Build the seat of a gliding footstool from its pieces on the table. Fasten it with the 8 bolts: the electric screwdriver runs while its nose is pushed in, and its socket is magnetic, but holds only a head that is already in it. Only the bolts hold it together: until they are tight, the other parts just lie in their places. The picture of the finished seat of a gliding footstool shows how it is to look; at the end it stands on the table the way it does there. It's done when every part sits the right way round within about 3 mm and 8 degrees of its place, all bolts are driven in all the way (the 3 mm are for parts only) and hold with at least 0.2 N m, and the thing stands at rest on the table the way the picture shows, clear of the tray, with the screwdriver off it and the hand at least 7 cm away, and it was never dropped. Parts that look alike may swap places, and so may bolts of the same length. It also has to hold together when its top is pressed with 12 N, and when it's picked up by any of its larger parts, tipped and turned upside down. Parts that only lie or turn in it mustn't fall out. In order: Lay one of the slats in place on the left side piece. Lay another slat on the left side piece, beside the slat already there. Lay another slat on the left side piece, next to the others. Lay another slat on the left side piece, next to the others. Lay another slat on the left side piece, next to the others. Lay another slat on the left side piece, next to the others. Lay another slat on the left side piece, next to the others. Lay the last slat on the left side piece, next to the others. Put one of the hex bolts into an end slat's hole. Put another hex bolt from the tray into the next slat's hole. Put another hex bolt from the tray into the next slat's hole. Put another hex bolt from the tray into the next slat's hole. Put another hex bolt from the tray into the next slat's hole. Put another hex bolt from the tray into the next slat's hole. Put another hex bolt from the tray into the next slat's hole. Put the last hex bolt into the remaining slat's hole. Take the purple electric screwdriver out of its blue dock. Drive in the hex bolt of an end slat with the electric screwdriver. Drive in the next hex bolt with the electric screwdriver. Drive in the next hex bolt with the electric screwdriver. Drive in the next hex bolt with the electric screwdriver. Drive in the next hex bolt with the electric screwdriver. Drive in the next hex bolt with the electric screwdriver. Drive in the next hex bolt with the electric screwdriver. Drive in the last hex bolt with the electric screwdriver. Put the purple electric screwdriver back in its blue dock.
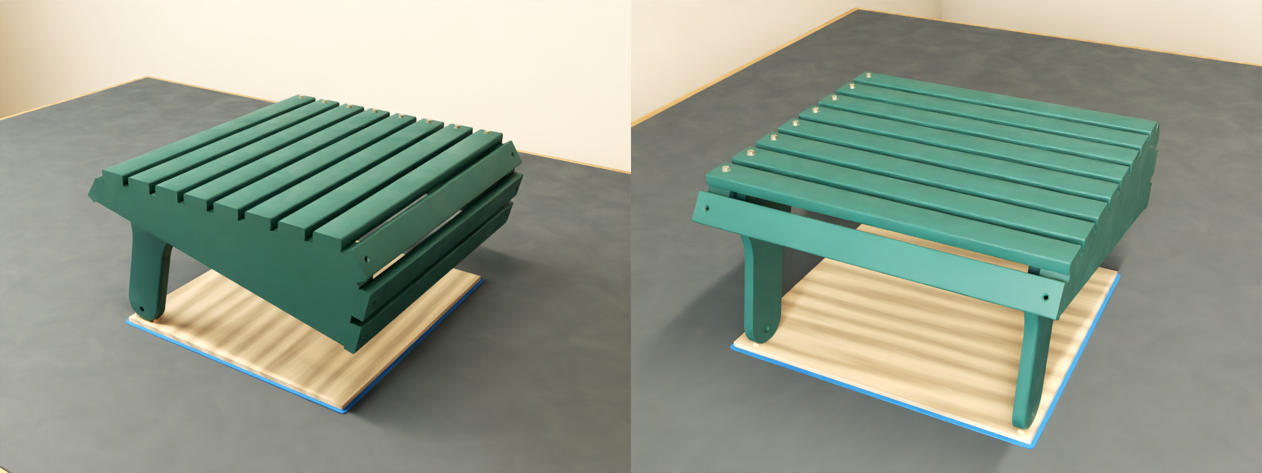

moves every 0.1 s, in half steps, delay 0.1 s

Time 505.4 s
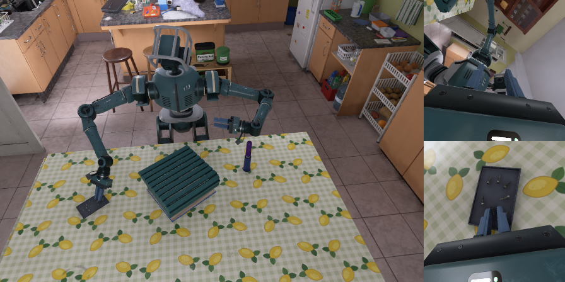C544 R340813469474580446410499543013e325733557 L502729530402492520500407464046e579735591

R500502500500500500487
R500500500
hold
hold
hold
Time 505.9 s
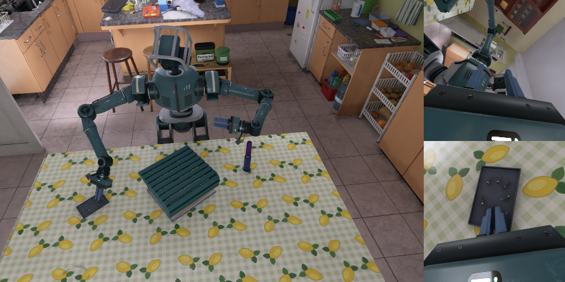C544 R340813469474580446410499543006e325733557 L502729530402492519500407464046e579735591

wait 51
R500492498 L499500496499502498500
R502474499 L499498487492506490500
R513456495501494502500 L497494479486510482500
R530448493504480511500 L495492470482514473500
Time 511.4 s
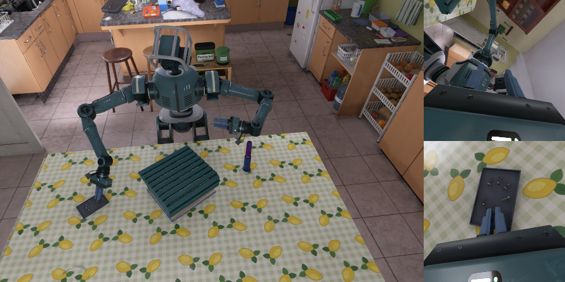C544 R341810469474580446410499543006e325732558 L502729528402496522496406466046e578736588

R554444490506466518500 L496492462478516464500
R575440486507456522500 L502490457473518459500
R588438485507452524500e516472475 L511490460473518455500
R592436484506450526500 L521492464474514453500
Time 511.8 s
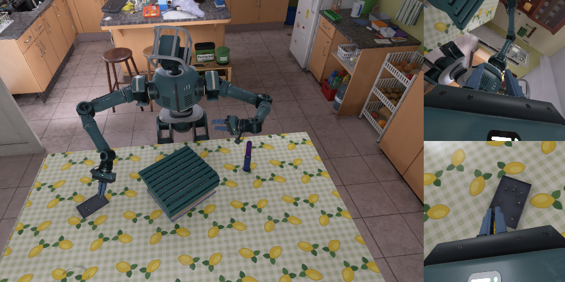C544 R352798467477579444403487521006e325728556 L501727521408525531469406485046e573733574

R590436484506450528500 L531492470474512453500
R586438485504450528500 L540492476476510451500
R588438485504450528500e530466468 L547488482477506449500
R593442489503448530500 L553488494477502449500e492452498
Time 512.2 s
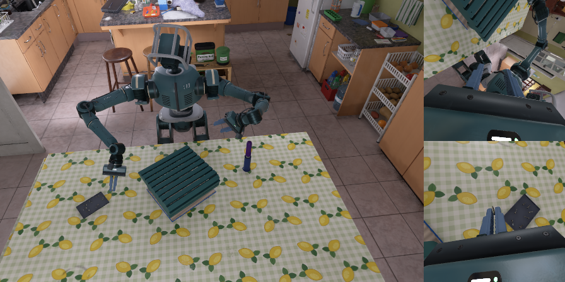C544 R372784463483577439407466483006e330722550 L507725514427561531437422506046e567721564

R596446491503448531500 L561488504479500450500e505436522
R595448495501448531500 L568482516479498448500e515430540
R597452498501446531500 L576484528479494448500e520440554
R599454498501446533500 L580488537481490450500e524454565
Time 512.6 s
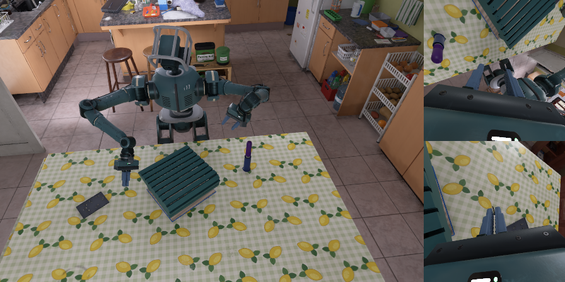C544 R394772461490575435431448450006e339714542 L520722515457588519413454516046e567709567

R600456501498446534500 L576488542484488455500e523464569
R602466503496444534500 L566488542486488462500e518468566
R603480505496444536500 L551490536488490471500e514476557
R603490505495442538500 L535492527492492480500
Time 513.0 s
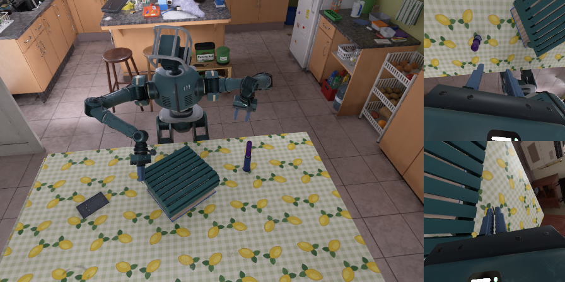C544 R416763462498573432473434430006e351706535 L536720523488599504402488512046e572700581

R605496508495442538500 L521494517495496487500e505490524
R603498516493442537500
R604496522491442539500
R607496518491442539500
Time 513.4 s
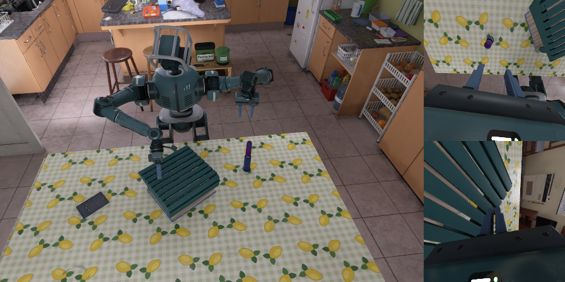C544 R440762465507571430524431432006e366702529 L541719527499600499400499509046e574698587

R607498518491442539500
R604498522489442539500e581482496
R603496526487442538500 L500500500
R604494530487444538500
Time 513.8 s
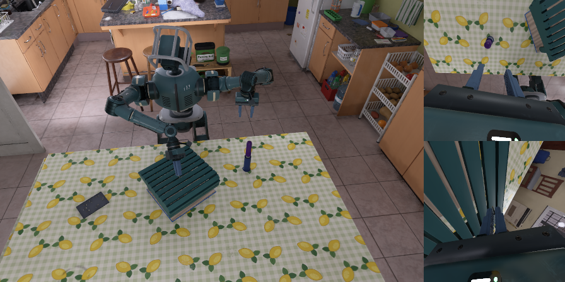C544 R462762470517570430569441458006e383698527 L541719527499600499400499509046e574698587

R603496534485444538500
R600498537485442538500
R594498538483444537500
R586498536484446535500
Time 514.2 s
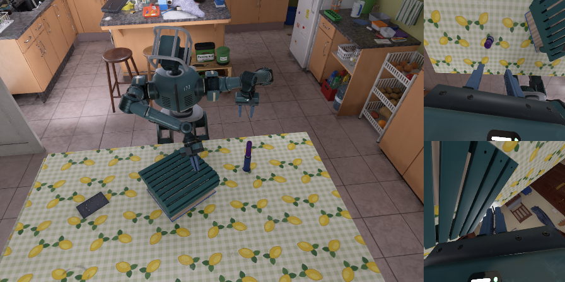C544 R484762478526569432593463499006e401696528 L541719527499600499400499509046e573698587

R571504531485454531500
R552514522489468520500e547502511
R532524512495484511500
R514530503499494504500
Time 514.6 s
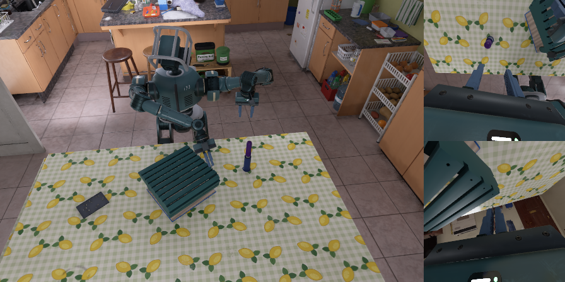C544 R499764485533568435593487534006e413696531 L541719527499600499400499509046e574698587

R502528500
R498514500
hold
R500500500
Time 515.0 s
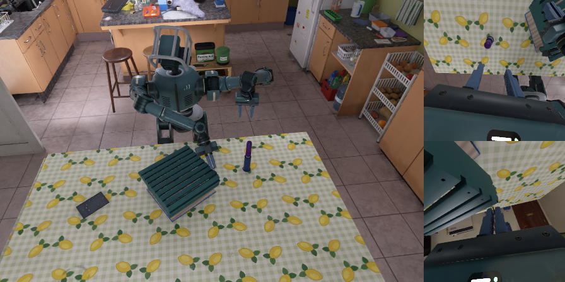C544 R501769485534568435592488536006e416699530 L541719527499600499400499509046e574698587

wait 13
R498502500
R499506498
R499510498
R499510498498500500500
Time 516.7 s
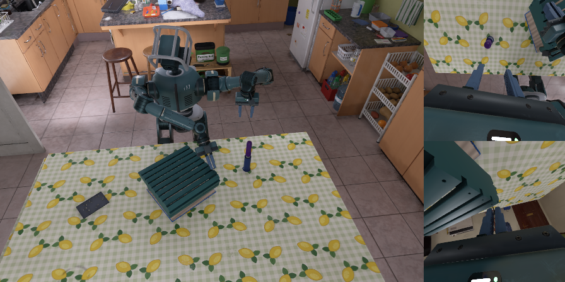C544 R501769485534568435593488536006e415699530 L541719527499600499400499509046e574698587

R500508498
R500508500
R500512500
R500500500
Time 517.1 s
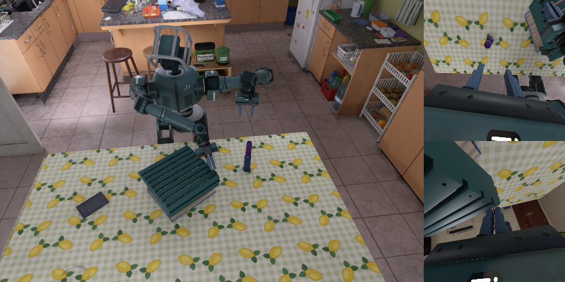C544 R501770484534567434593488536006e416700530 L541719527499600499400499509046e574698587

hold
hold
hold
hold
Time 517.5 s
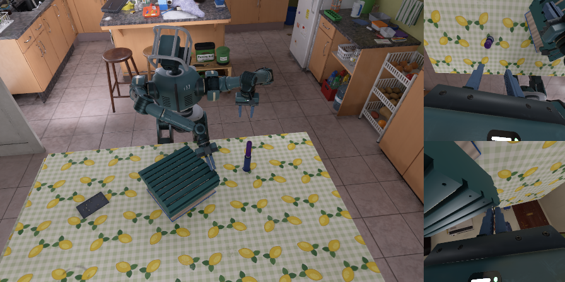C544 R500770484534568435593488536006e416700530 L541719527499600499400499509046e574698587

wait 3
R500502500
R500504502502500500500
R499504504
R500504502
R498504500
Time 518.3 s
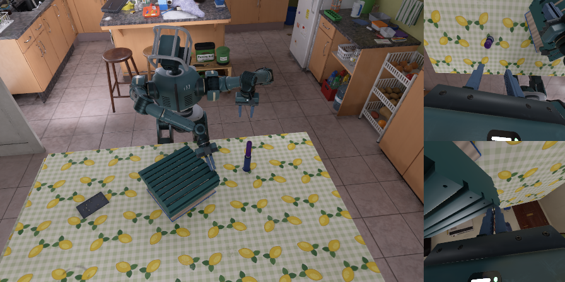C544 R500771485534568435593488536006e416700530 L541719527499600499400499509046e574698587

R499504498
hold
R500502498
R502504499
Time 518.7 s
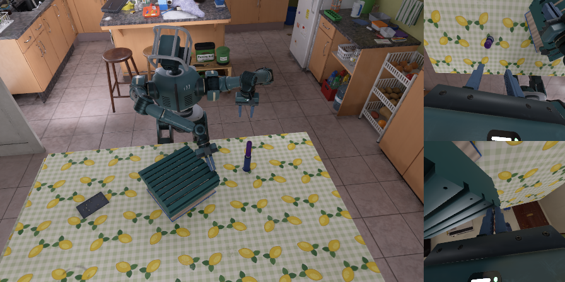C544 R500772485534568436592488536006e416700530 L541719527499600499400499509046e574698587

hold
R502504500
hold
R500504502
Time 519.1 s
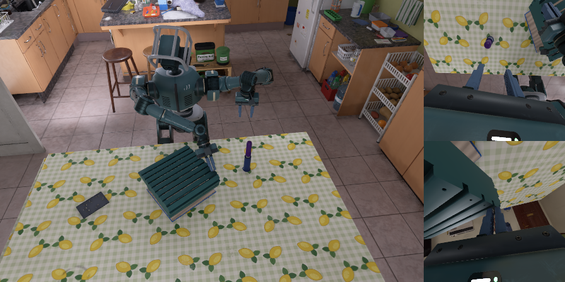C544 R501772485534568435593488536006e416701530 L541719527499600499400499509046e574698587

hold
R500504500
hold
hold
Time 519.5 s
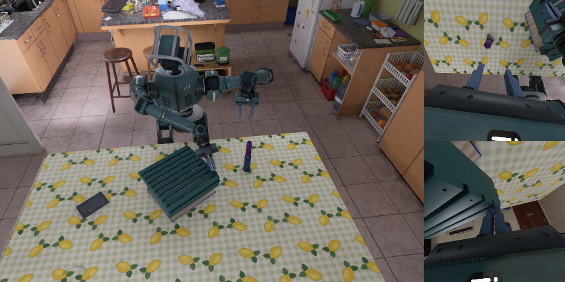C544 R501772485534568435593488536006e416701530 L541719527499600499400499509046e574698587

hold
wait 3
Re483530484
hold
hold
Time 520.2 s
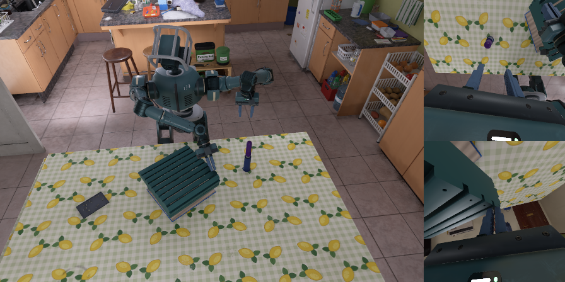C544 R501772485534568435593488536006e415703529 L541719527499600499400499509046e574698587

hold
hold
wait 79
R500504500500500500514
R500504500500500500508
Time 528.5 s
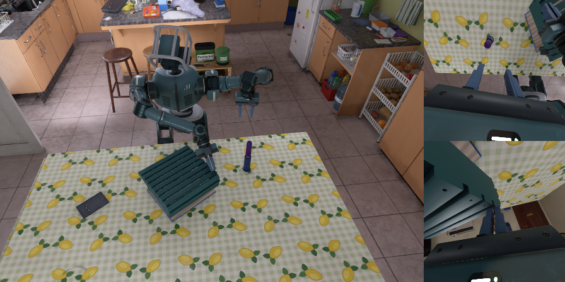C544 R501772485534568435593488536006e414704528 L541719527499600499400499509046e574698587

hold
R499504498
R498502500
R494488509
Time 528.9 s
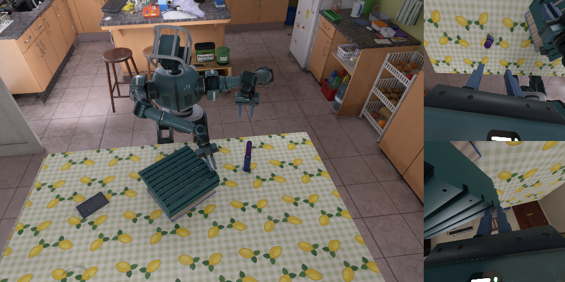C544 R501772485534568435592488536014e414704528 L541719527499600499400499509046e574698587

R486472515502502499506
R465466510507512487500
R441474499514526476500
R424484493520540466500
